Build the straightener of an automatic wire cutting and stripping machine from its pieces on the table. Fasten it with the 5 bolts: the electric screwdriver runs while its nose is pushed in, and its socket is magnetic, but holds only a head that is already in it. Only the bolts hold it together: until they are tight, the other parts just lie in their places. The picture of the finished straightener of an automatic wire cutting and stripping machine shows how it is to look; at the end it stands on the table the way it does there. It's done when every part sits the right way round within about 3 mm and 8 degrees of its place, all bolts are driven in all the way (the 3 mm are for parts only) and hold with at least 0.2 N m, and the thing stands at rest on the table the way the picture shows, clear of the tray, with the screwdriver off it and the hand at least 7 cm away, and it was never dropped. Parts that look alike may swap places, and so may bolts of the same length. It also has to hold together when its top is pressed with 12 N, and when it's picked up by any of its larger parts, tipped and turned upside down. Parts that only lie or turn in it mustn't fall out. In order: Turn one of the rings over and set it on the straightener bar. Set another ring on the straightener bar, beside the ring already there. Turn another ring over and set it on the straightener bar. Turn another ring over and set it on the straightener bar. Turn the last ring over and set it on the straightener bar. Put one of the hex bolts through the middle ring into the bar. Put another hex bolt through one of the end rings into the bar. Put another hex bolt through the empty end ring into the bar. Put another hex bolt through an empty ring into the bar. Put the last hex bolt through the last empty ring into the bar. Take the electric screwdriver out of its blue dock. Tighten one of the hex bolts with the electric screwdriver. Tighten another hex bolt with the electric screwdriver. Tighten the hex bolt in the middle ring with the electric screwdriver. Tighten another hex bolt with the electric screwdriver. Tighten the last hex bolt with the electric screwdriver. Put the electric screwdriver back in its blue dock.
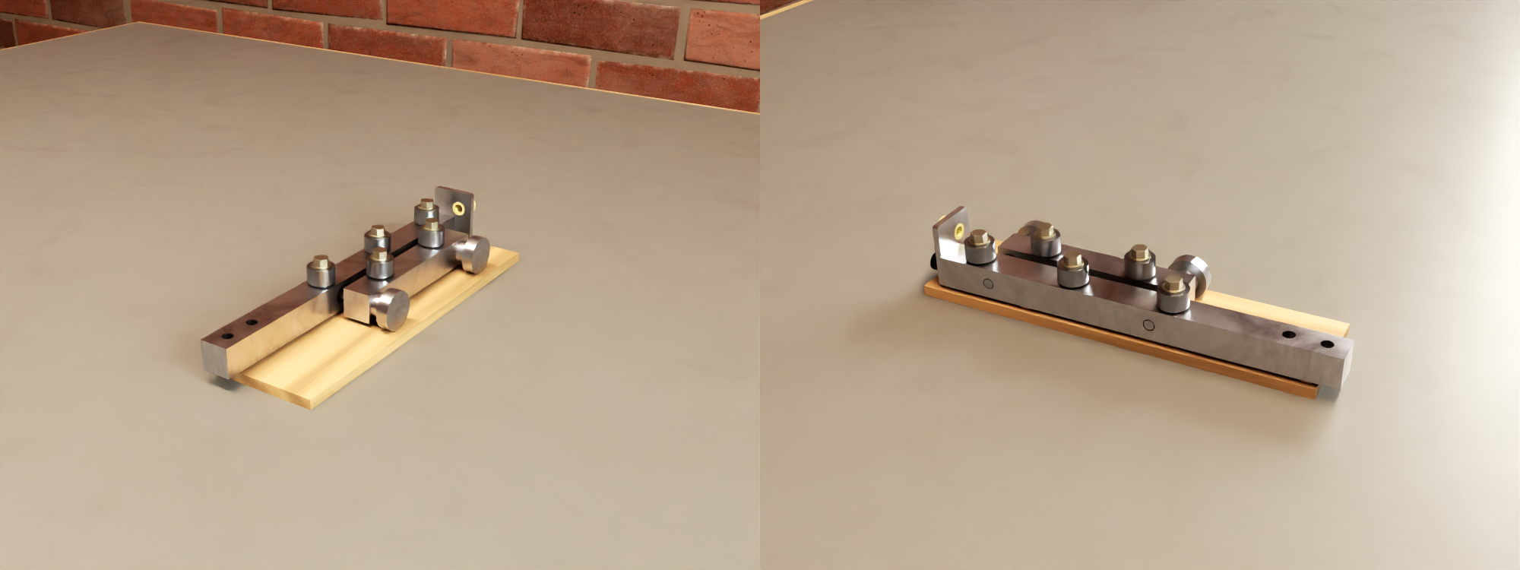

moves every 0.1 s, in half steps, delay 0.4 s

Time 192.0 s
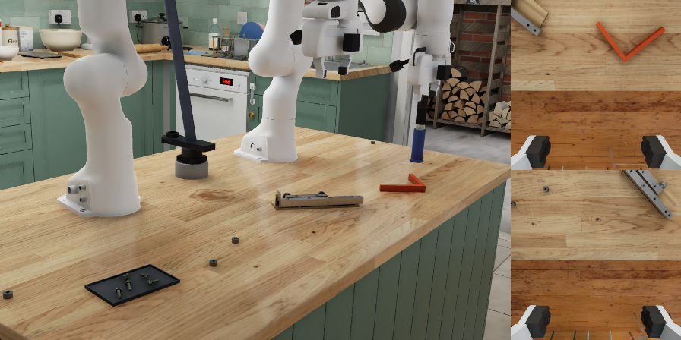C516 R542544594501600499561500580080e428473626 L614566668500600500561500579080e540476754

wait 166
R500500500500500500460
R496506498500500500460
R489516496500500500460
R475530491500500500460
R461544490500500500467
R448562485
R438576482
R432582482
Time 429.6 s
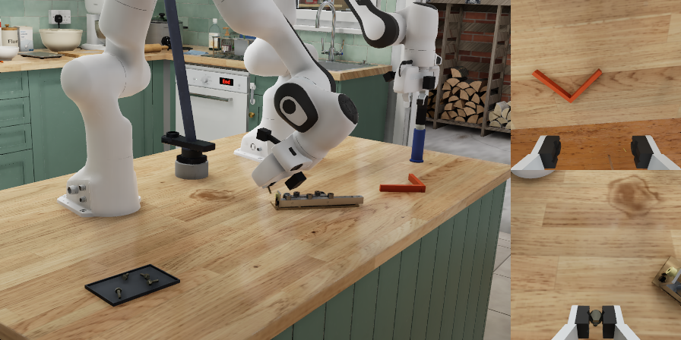C516 R511612613442571541558500582011e460489610 L621579720499600499568501573062e533472778

R533524545506494508500 L536484601
R521520524 L532486602
R510516513 L530490601502498499500
R504510502 L526496594
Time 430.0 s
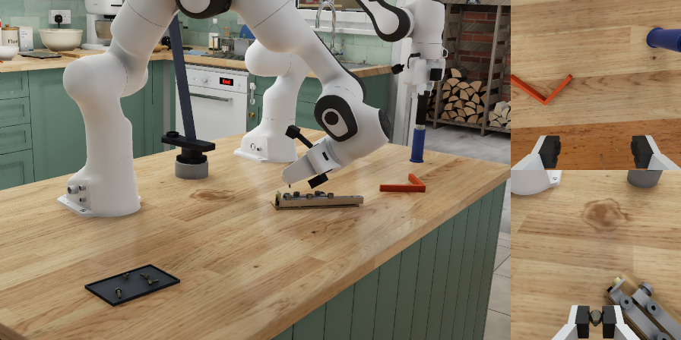C516 R525614633426555539547501588011e477506612 L632574742500600500567501574062e532473784

L521502585502496499500
L516510566
L510516548
L507518528
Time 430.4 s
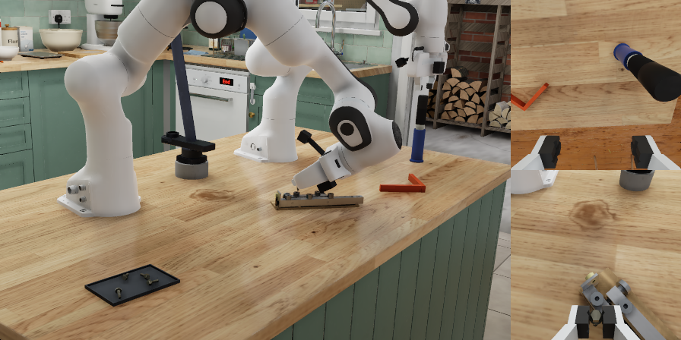C516 R529617637424553539546500589011e480510613 L638572761499600500566501575062e532473787

L504516515
L501510502
L500504500500500500500
hold
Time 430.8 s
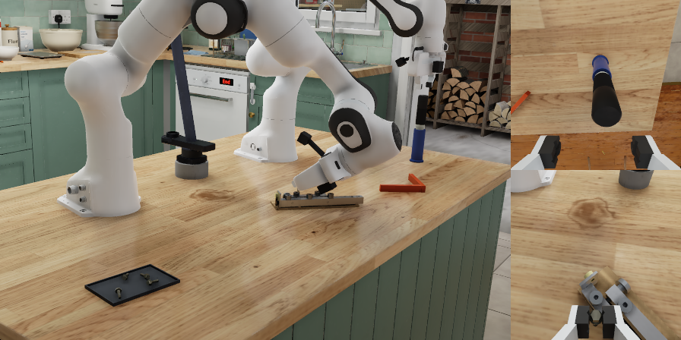C516 R529618637425553539546500589011e480511613 L642574776500600500565500576062e534473786

hold
hold
hold
hold
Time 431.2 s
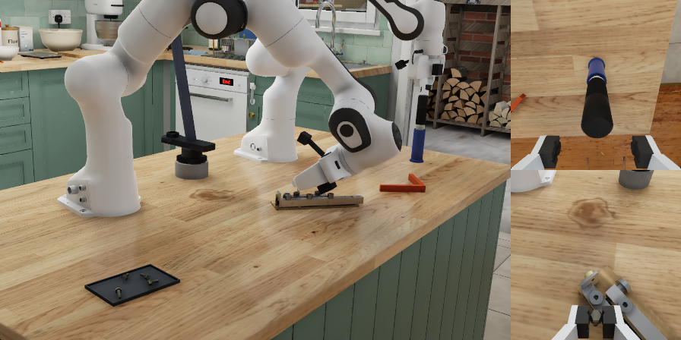C516 R529618637425553539546500589011e480511612 L642576777500600500565500576062e535473785

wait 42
R495500504
R486500508503500500500
R477502513504500499500
R470506513503500498500
R474506513503500498500
R488508507
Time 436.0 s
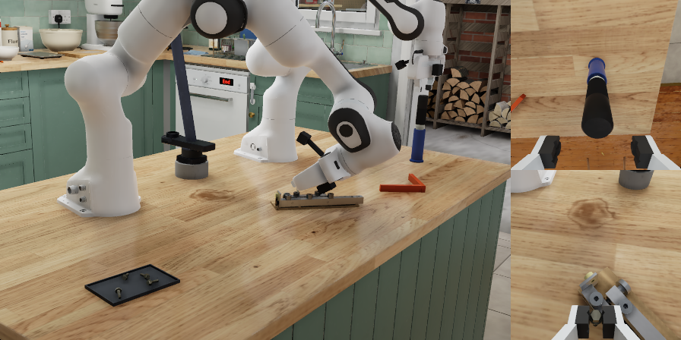C516 R528618638425553539546499589011e480510613 L642576777500600500565500576062e535473785

R497508502
R501510502
R501508502
R500510500
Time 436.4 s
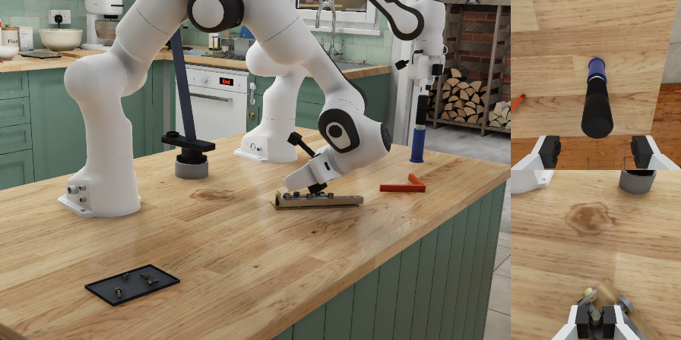C516 R523620640425553541546497589011e478507613 L642576777500600500565500576062e535473785

hold
R497504500
R496502501
R495502504
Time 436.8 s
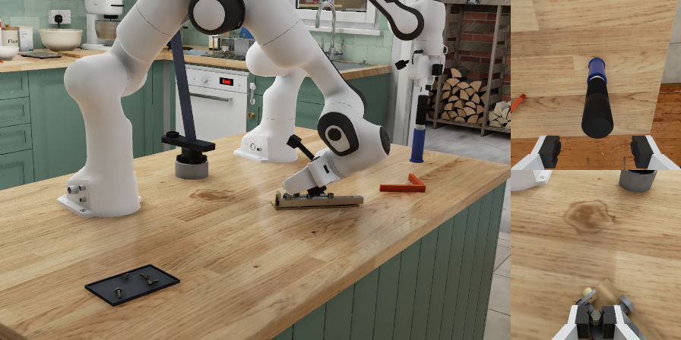C516 R523621641425552541546497589011e479508613 L642576777500600500565500576062e535473785

R500500503503500508500
R504498499508500517500
R505500496508500517500
R502500496505500509500
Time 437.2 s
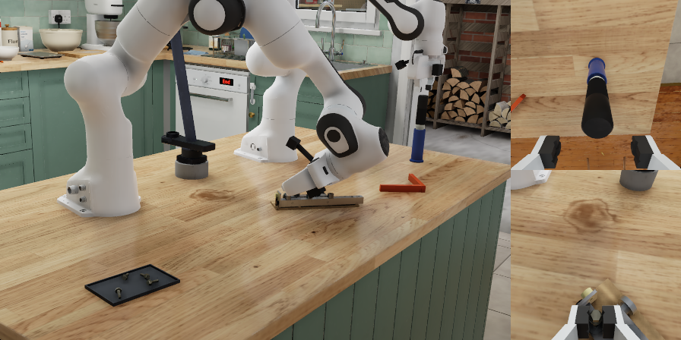C516 R522622641425553541546497589011e479508613 L642576777500600500565500576062e535473785

hold
hold
hold
hold
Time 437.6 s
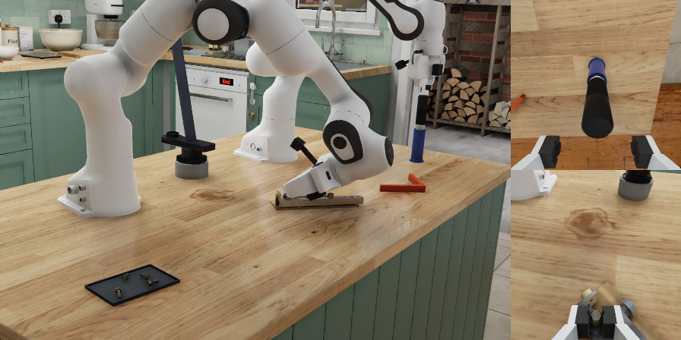C516 R523622641421544543546497589011e482514611 L642576777500600500565500576062e535473785

R502500499
hold
R502500499
R503500500
R501500502
R500500503
R498500504
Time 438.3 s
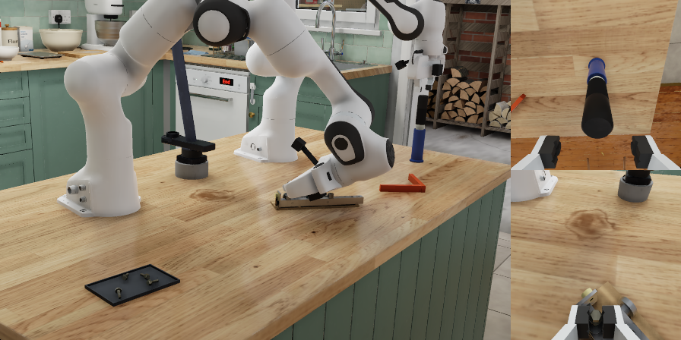C516 R523622640421544543546497589011e482514611 L642576777500600500565500576062e535473785

R497500502
hold
R498502497
hold
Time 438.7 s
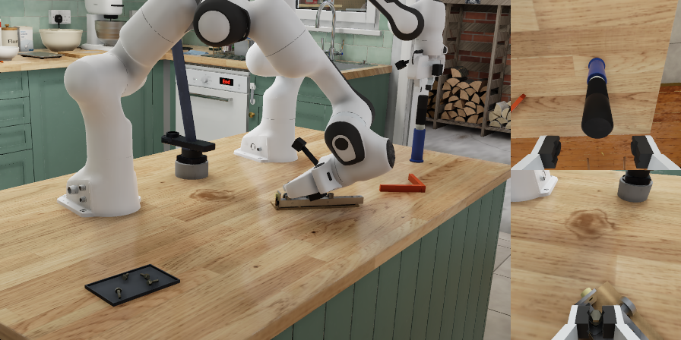C516 R523622641421544543546497589011e482514611 L642576777500600500565500576062e535473785

R499500496
hold
R502500499
hold
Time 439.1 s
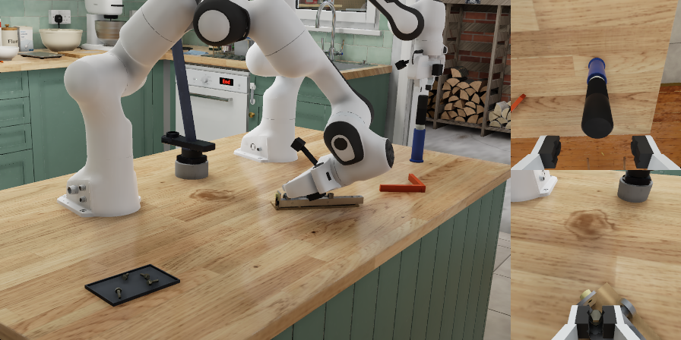C516 R523622641421544543546497589011e482514611 L642576777500600500565500576062e535473785

R501502502
hold
hold
hold
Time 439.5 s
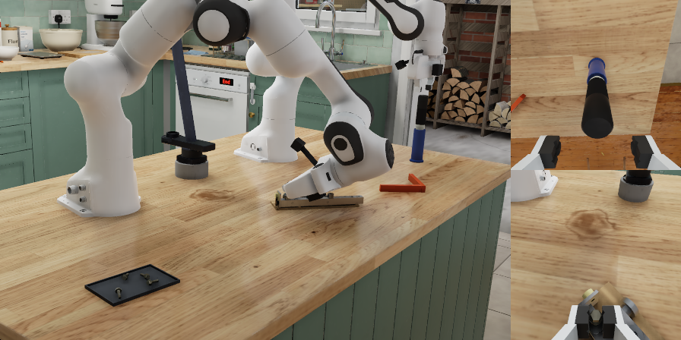C516 R523622640421544543546497589011e482514611 L642576777500600500565500576062e535473785

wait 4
R502502499505500506500
R503504498510500515500
R503506498509500518500
R503508500
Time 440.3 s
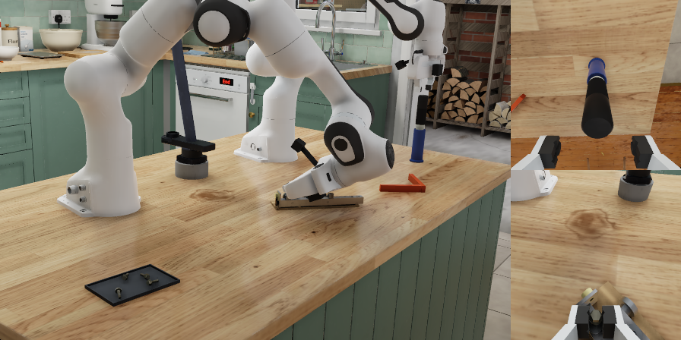C516 R523622640421544543546497589011e482514611 L642576777500600500565500576062e535473785

R498510501
R496512501
R496512501
hold
